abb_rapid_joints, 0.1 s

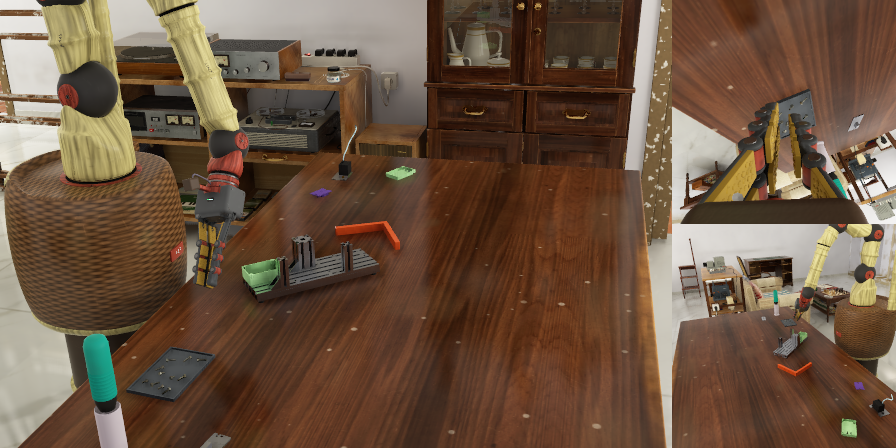R joints 11 -8 70 99 -81 39 -6, 398 -244 110, 4 -64 -77, 92 -27 27, 10. Torso joints 239. Base. Camera 1052 -1521 809, -27 88 -39, 96 27 -4
MoveAbsJ [10.9,-8.2,70.1,98.6,-80.5,39.1,-5.5], vmax, fine, tool0;
g_MoveTo 10.0;
Set_torso [239.1];
Set_base [0.0,0.0,0.0];

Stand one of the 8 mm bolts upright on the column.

MoveAbsJ [23.6,-0.6,59.8,98.6,-67.8,30.5,-19.6], vmax, fine, tool0;
g_MoveTo 9.4;
Set_base [0.0,-0.2,0.0];
